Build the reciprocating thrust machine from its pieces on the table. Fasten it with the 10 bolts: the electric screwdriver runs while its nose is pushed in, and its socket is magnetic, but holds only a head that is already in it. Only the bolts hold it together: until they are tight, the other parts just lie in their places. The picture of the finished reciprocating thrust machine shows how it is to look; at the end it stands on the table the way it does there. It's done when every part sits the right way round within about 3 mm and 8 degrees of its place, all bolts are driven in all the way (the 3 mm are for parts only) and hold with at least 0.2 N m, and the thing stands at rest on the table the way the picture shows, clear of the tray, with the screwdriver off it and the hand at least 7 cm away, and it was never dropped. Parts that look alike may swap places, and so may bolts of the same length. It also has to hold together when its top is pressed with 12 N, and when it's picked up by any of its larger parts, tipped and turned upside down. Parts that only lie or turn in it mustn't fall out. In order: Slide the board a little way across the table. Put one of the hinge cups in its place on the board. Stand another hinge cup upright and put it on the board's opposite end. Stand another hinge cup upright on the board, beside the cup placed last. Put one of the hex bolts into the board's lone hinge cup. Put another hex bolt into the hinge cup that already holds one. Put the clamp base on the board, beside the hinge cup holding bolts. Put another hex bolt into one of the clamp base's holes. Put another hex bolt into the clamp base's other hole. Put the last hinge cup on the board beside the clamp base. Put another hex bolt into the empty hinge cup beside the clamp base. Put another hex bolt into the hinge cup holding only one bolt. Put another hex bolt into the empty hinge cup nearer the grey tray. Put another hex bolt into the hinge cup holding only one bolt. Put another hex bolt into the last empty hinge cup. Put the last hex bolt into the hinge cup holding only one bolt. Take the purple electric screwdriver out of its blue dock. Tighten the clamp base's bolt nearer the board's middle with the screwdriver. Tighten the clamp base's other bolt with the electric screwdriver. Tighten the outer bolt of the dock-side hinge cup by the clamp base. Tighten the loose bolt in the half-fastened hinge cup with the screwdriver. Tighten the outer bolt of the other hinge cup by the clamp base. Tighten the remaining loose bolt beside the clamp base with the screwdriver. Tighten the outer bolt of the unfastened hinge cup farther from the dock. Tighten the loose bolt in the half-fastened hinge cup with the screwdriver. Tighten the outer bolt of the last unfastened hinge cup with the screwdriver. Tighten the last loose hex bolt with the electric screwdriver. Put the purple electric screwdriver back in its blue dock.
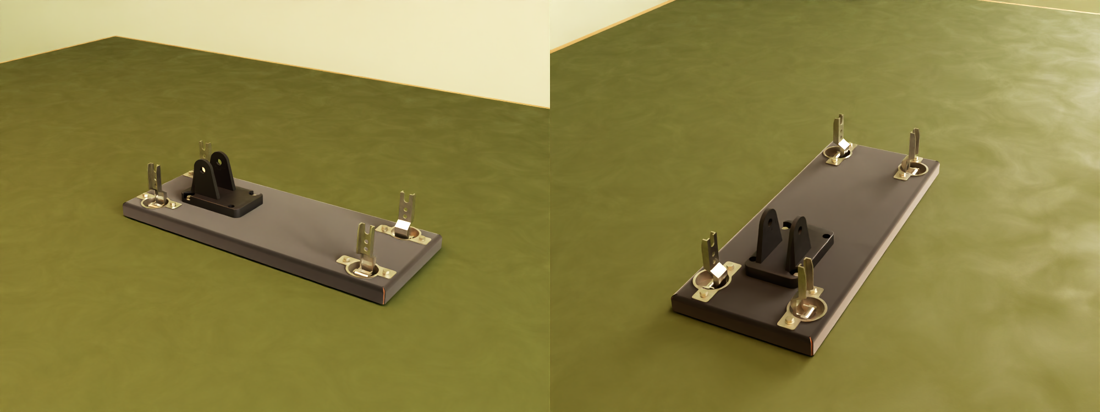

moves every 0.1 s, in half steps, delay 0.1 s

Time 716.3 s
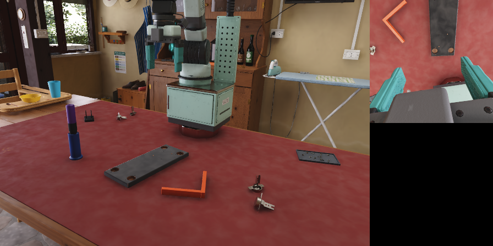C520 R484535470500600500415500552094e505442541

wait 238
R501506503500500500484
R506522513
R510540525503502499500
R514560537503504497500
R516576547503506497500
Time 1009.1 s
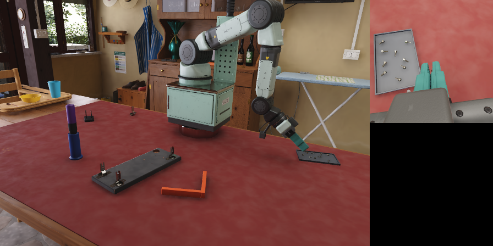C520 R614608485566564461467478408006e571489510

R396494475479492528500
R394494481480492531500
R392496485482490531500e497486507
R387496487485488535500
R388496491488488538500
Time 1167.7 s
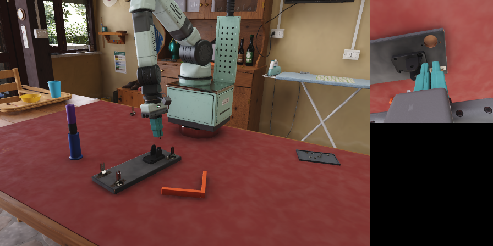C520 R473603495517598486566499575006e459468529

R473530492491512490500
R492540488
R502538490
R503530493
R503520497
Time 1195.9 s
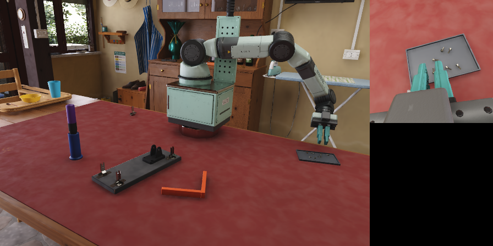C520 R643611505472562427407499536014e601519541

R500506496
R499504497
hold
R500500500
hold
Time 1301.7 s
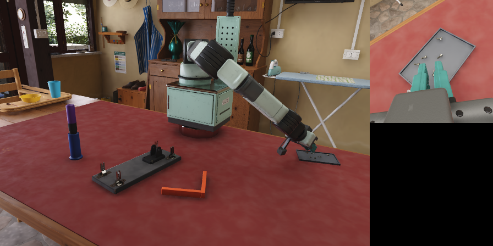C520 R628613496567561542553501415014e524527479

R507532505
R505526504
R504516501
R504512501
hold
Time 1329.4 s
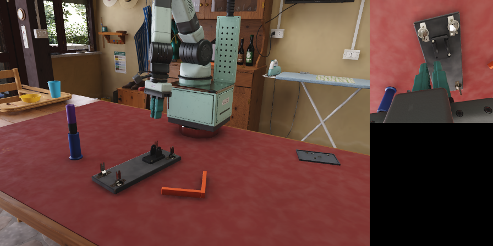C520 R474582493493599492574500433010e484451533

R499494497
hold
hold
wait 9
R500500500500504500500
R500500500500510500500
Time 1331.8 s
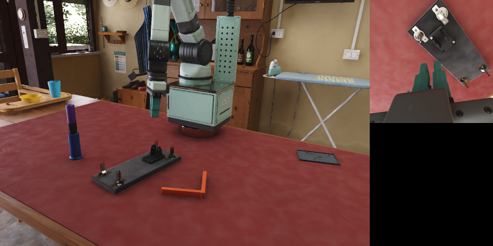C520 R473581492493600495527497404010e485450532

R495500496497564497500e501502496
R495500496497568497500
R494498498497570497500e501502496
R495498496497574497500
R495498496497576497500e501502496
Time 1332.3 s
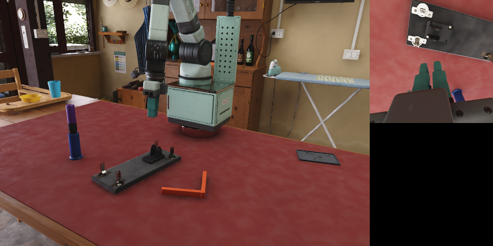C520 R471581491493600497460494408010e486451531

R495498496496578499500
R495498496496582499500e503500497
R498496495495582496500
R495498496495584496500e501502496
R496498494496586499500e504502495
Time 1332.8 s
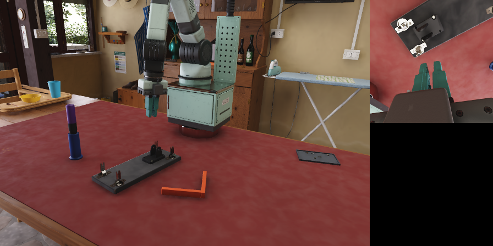C520 R470580490493600498409493460010e487451530

R496498494496586499500
R498496495496586499500e506500496
R498496493497586497500
R497496492497584497500e501502496
R498496493496582499500
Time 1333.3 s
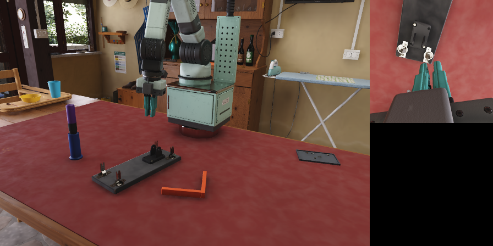C520 R469579488495600501408495538010e488451528

R498496493496582499500e503500497
R499496491496580499500
R498498493496578499500e501502496
R500498494496578499500
R498496493498574499500e503500497
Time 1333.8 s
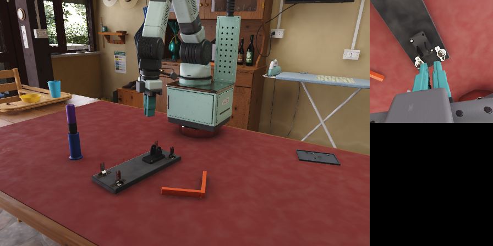C520 R469578486496600501452497588010e489452527

R501496492498570499500
R500496494497566497500e501500498
R501496492497564497500
R499496491498560499500e501502498
R500498494500556500500
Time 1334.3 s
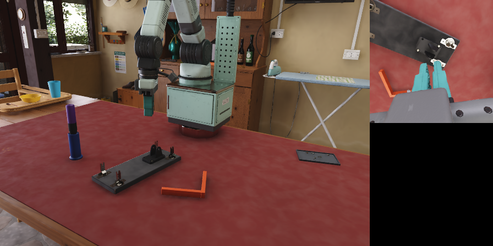C520 R469577484498600501520500598010e491452526

R500498496499550497500
R502498494499546497500e501500498
R500498494498542499500
R500498496500536500500
R500498496500530500500e500500500
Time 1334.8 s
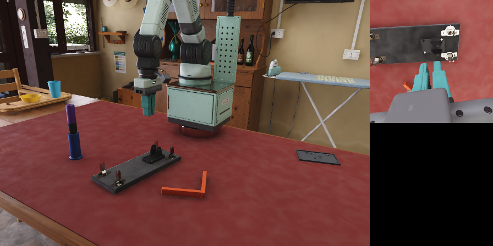C520 R469577482500600501560500580010e492452525

R501498496500526500500
R501498498498522499500
R501498498498514499500
R501500498501510498500
R501500498
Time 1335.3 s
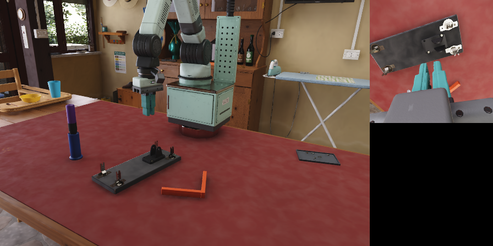C520 R469576482500600500574500567010e492452525

hold
hold
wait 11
R500500500499500502504
R512502502501496503500
R530506505503492503500
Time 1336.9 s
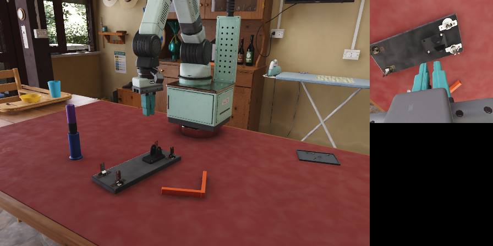C520 R469576482500600500575500566014e493452525

R555510508506486507500
R577516512507480509500
R589518513509476510500
R596518511510474512500
R603518511510474514500
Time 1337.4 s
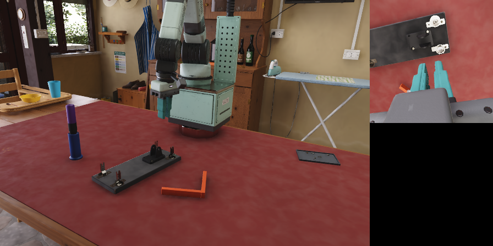C520 R485579484493600506565500576014e503452522

R598516512508474514500
R598516512506474513500
R598518512505474515500e583512495
R596518511505474515500
R596516511503474514500
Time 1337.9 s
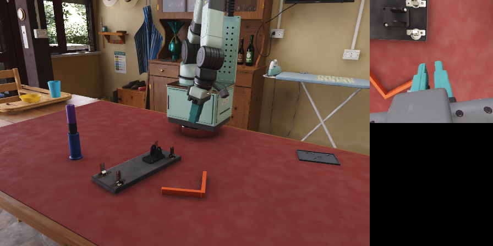C520 R512584487478597509544502590014e526454519

R603518511501472515500
R601520511500472517500
R599518510498472516500
R598516507499474515500
R602516507497474514500
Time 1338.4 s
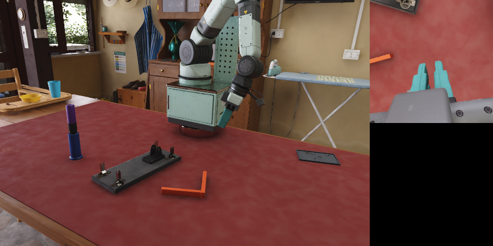C520 R538589490462592502519506598014e551460522

R602516507496474516500e590538539
R600518506496472516500
R599518504497472514500
R599518504497474514500
R600516508494474515500
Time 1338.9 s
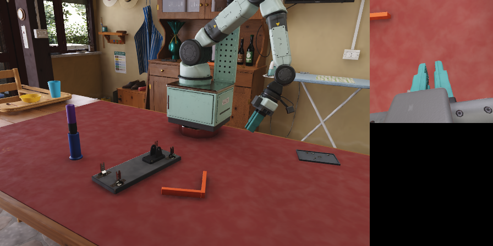C520 R565593491451586488493509599014e573471531

R600516508494474515500
R602518507496474516500
R599518505496474516500
R602518509496474516500
R602516507496476516500
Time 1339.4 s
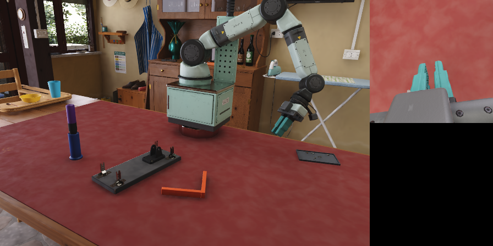C520 R592598493443578473468510594014e589485540

R604516508498476516500
R600516506498476516500e536582514
R602518507498476516500e530592505
R594518506498478516500e524600499
R581518505498480516500
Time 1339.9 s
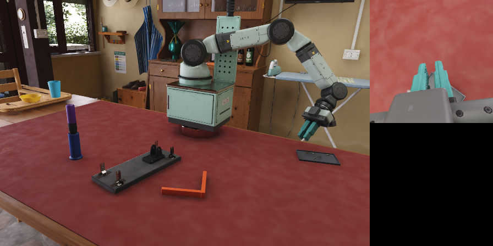C520 R619602495440568458447505585014e600507544

R558522501499486513500e512596502
R536530496499490508500
R516532491e499560491
R504530495
R498522493
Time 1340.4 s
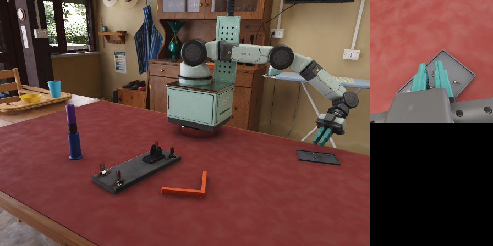C520 R633609496438562451437500578014e602530544

R497516497
R499508497
R499508497
R499504497
hold
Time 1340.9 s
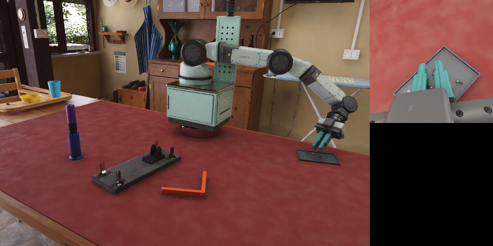C520 R633613494439562451437500578014e602534544

hold
hold
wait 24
R498506499
R495520496501500503500
R494530493
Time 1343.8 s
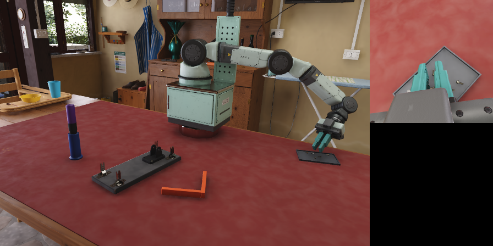C520 R632614494439562451437500578014e602536543

R494528493
R496520494
R495516496
R497510497
R498506499
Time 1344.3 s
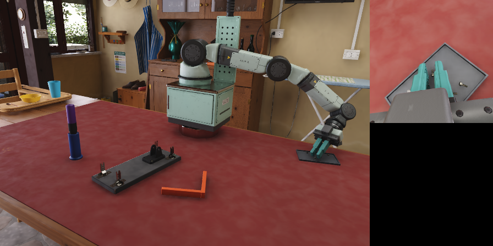C520 R631619493438561451437499578014e601541543

hold
hold
hold
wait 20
R500500500500502500486
hold
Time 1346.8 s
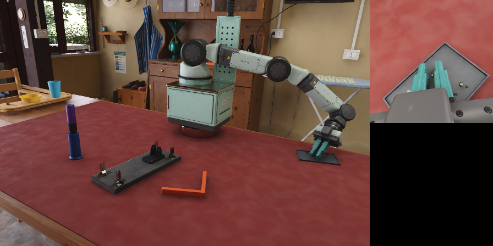C520 R631620493438561451437499578014e601541543

hold
hold
hold
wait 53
R504490501
R509474505501498498500
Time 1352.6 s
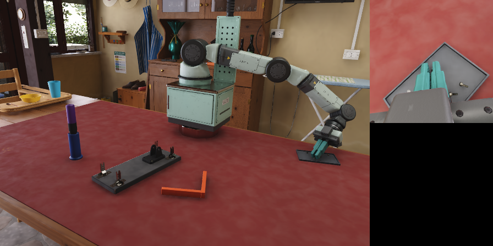C520 R631620493438561451438499579006e601542543

R503458508
R492448510500500500500
R467456509504504501500
R437474504506504502500
R412488501507506503500
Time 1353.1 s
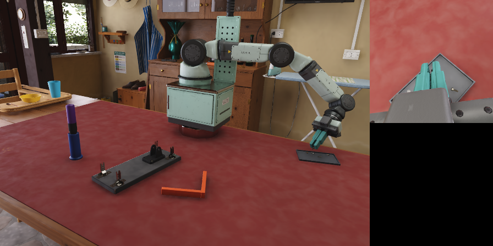C520 R624609495437562453438498579006e601521542

R401492501510506502500
R397492499513506501500e470422465
R395492501515506501500
R395494501515508501500
R395494501515508499500
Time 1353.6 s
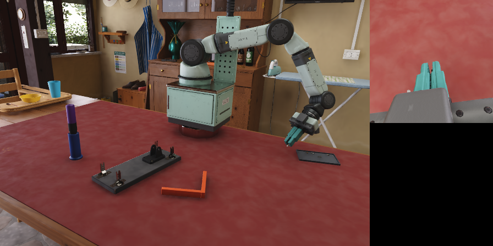C520 R600608495435566462442489581006e596504536

R397494499518508498500
R399494500518508498500
R401496501519508496500
R401496501519508494500e445458453
R399496502520508493500
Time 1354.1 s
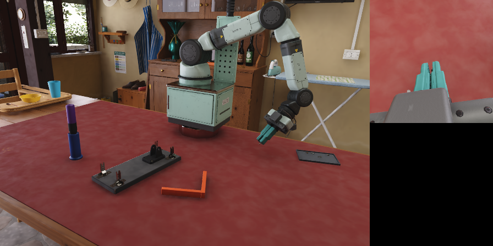C520 R572606495435572478447478582006e585490526

R399496502521506491500
R397496501521508489500
R399496502522508487500
R400496503521508484500
R403496502520506482500
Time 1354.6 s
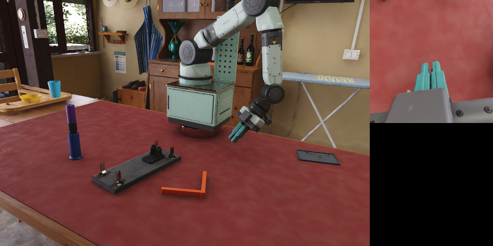C520 R543605496443582498450467580006e563478512

R401494501519506479500
R399494500517506479500e385470458
R404496500515506478500
R406496500512504475500
R402494499508504473500
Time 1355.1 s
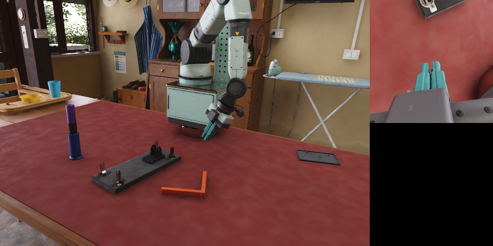C520 R520604496459590513447465578006e540471504

R402494499504504472500
R405494498500504472500
R403494495496502471500
R405494496494502472500
R404494493488502474500
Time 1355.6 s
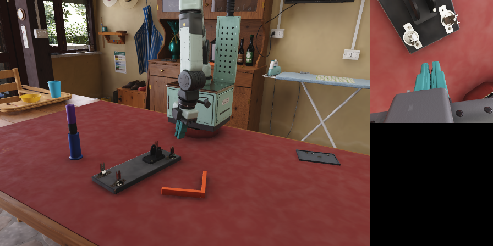C520 R491602495488598514441482579006e495465507

R409496493483502476500
R416498491483502478500
R432504493486502482500
R455514496490500488500
R473530498492500493500
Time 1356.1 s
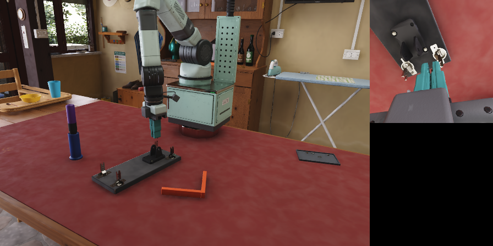C520 R473602493505600501441502581006e469467520

R485544499
R494546500
R498536499
R500522500
R500514500
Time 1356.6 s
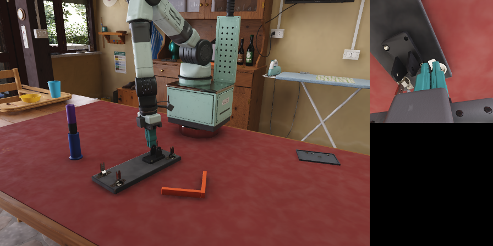C520 R470612493507600499441505581006e463475517

R500508500
R500506500
hold
hold
hold
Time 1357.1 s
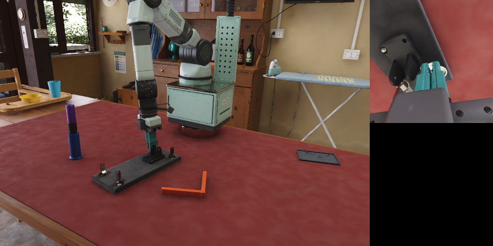C520 R470614493507600499441505581006e463477514

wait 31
R498502499
R498506499
R498508499
R500508500
R500508500
R500508500
